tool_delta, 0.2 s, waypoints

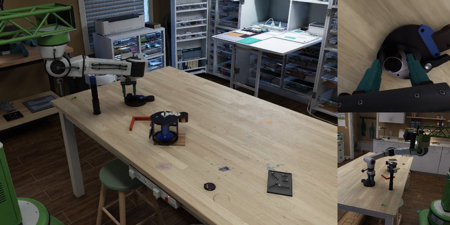R -261 840 1967, 0 100 0, 100 0 6, 52. Base. Camera 896, -1 44 90, 100 2 0

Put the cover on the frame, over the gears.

R501500504500500500500 B500500500
